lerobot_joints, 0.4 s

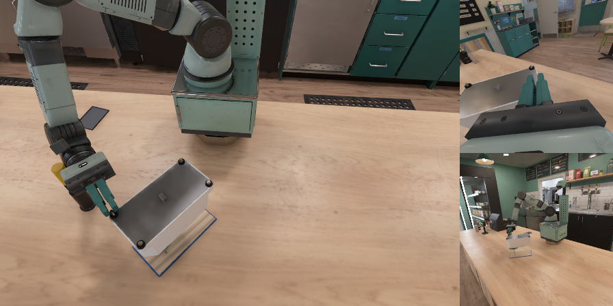R joints 58 55 18 112 83 65 17, 474 -181 225, 72 67 -19, 68 -73 -1, 8. Camera 726 97 756, -62 -5 -78, -8 100 1
{"j1.pos": 57.9, "j2.pos": 54.5, "j3.pos": 17.7, "j4.pos": 112.2, "j5.pos": 82.6, "j6.pos": 65.3, "j7.pos": 16.8, "grip.pos": 9}

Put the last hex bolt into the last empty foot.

{"j1.pos": 57.9, "j2.pos": 54.8, "j3.pos": 17.6, "j4.pos": 112.2, "j5.pos": 82.7, "j6.pos": 65.1, "j7.pos": 16.5, "grip.pos": 0}
